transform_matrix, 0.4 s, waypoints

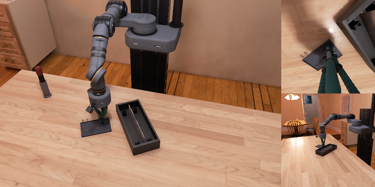R 557 -81 17, 0 0 -100, -57 82 0, 5. Base. Camera 1294 323 886, -74 -21 -64, -27 96 -1
matrix: -0.825 -0.565 -0.003 0.557 -0.565 0.825 0.002 -0.081 0.001 0.004 -1.000 0.017; gripper: 0.005
base: 0.000 0.000 0.000

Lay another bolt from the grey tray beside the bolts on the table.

matrix: -0.820 -0.573 -0.003 0.557 -0.573 0.820 0.002 -0.082 0.001 0.004 -1.000 0.022; gripper: 0.000
